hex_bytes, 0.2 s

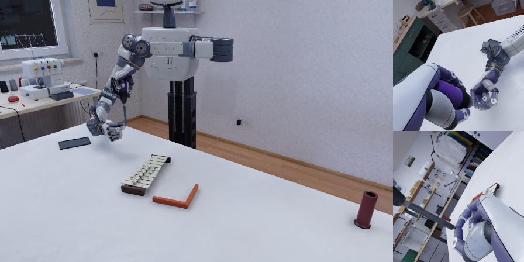R -314 472 1203, 98 -18 -2, -2 0 -100, 0, tips 17 40 106, 19 52 108, 7 45 63, -10 43 56, -22 42 51. L -321 325 1205, 1 100 -1, 99 0 15, 27, tips 15 -23 124, 24 -65 125, 6 -65 125, -10 -44 56, -22 -42 51. Base. Camera 617, 0 38 93, 100 -1 0

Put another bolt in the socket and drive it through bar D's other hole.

800800800800800800FEF80080080080080080080080080080080080080080080080D7F27F47E98077ABDF0800800800800800800800800800800800800800800800800800800
